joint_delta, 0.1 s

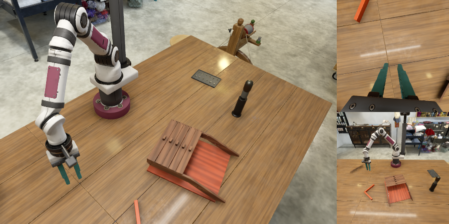R joints 60 34 104 0 40 116, 241 -358 92, 15 -5 -99, -26 -97 1, 27. Camera 682 -484 829, -41 56 -72, 75 65 8

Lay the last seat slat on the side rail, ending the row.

R560543438502513472500
